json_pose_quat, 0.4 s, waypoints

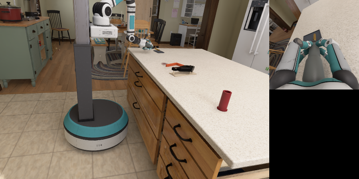R 578 283 826, 92 18 -36, -31 -25 -92, 24, tips 0 -19 145, 20 -6 146, 12 17 145, -11 16 146, -18 -5 145. Base. Camera -66 -1501 1184, 25 88 -41, 97 -24 6
{"arm": {"position": [0.578, 0.283, 0.826], "rotation": [0.404, -0.682, 0.462, -0.398], "gripper": 0.024, "thumb": [0.000, -0.019, 0.145], "index": [0.020, -0.006, 0.146], "middle": [0.012, 0.017, 0.145], "ring": [-0.011, 0.016, 0.146], "little": [-0.018, -0.005, 0.145]}, "base": [0.000, 0.000, 0.000]}

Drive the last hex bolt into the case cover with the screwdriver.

{"arm": {"position": [0.569, 0.176, 0.850], "rotation": [0.326, -0.540, 0.626, -0.459], "gripper": 0.010, "thumb": [-0.004, 0.008, 0.127], "index": [-0.022, 0.005, 0.107], "middle": [-0.011, -0.018, 0.109], "ring": [0.011, -0.012, 0.120], "little": [0.022, 0.005, 0.111]}}
